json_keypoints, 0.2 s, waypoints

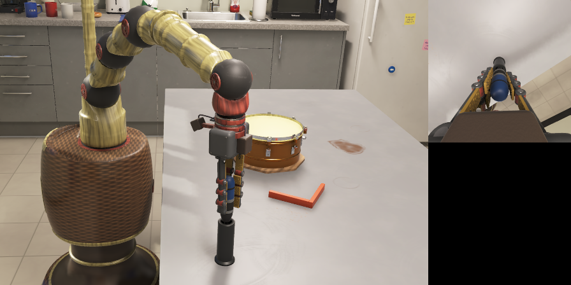R 389 -688 159, 1 -1 -100, -57 -82 0, 30. Base. Camera 264 -1623 694, 9 92 -39, 100 -8 3
{"arm": {"points": [388.2, -686.7, 278.8, 403.4, -667.3, 158.7, 374.7, -708.2, 158.9]}, "base": [0.0, 0.0, 0.000]}

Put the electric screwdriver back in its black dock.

{"arm": {"points": [388.7, -687.3, 274.8, 395.2, -679.0, 154.8, 383.7, -695.3, 154.8]}}
